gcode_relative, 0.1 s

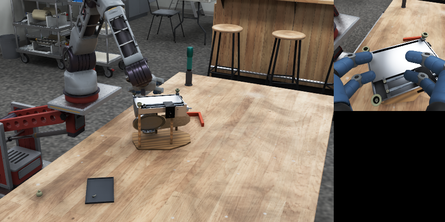R 705 -116 256, -27 80 -53, 94 33 2, 50, tips 18 -33 133, 18 32 133, -18 32 133, -18 -32 132. Base. Camera 1390 -1491 825, -36 84 -40, 91 41 2

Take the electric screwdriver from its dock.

G91 G1 X7.0 Y20.7 Z3.4 A-1.4 B-0.5 C2.2 S64.6
M100 (thumb) 0.0 -2.6 3.5
M100 (index) 0.0 1.6 3.0
M100 (middle) 0.0 3.2 3.5
M100 (ring) 0.0 -3.2 3.5
